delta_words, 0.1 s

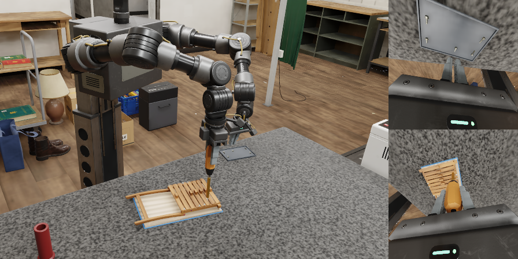R 87 614 1035, -3 100 -1, 36 0 -93, 31. L 217 782 1471, -14 95 27, -88 0 -47, 7. Base. Camera 829, 2 44 90, 100 -5 0

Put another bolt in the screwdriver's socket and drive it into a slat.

R up 1 away 1 close 31 L down 7 tipaway 1 open 2 B500500500
